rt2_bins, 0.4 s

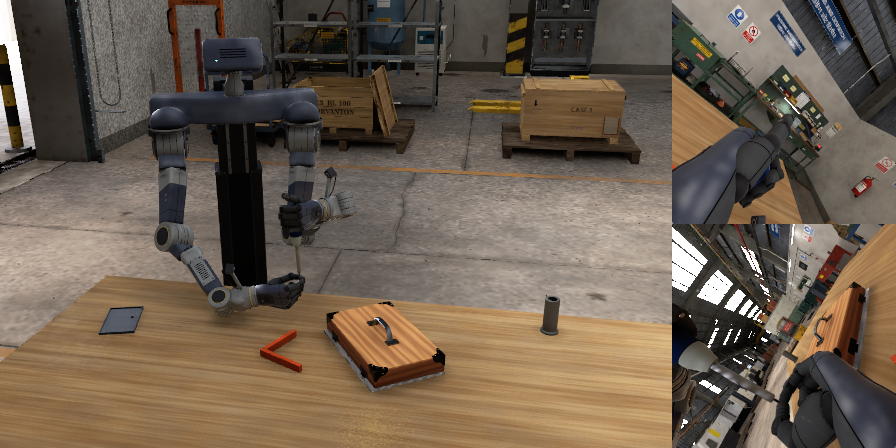R 502 149 119, -49 85 19, 87 49 3, 0, tips 19 39 106, 20 51 108, 7 45 63, -10 43 56, -22 42 51. L 492 70 318, -10 -99 0, -99 10 -12, 0, tips 64 -96 80, 22 -35 71, 5 -34 72, -11 -32 71, -29 -45 76. Base. Camera 2255 -41 946, -92 15 -35, 17 99 -1

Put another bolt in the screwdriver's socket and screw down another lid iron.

0 128 128 128 128 128 128 255 127 129 128 127 127 128 128 128 128 127 128 128 128 128 128 128 128 134 128 128 128 255 128 128 128 128 128 128 128 128 128 128 128 128 128 128 128 128 128 128
